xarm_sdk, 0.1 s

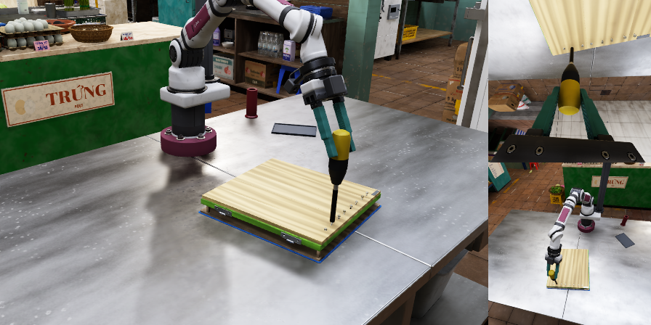R 626 -123 214, 50 -8 -86, 17 99 0, 37. Camera 1113 -875 559, -65 65 -40, 70 71 2
arm.set_servo_cartesian([625.7, -123.1, 214.2, 179.7, 30.3, 170.2])
arm.set_gripper_position(395)

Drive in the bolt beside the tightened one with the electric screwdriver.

arm.set_servo_cartesian([625.7, -123.1, 212.2, 179.8, 30.3, 170.3])
arm.set_gripper_position(0)
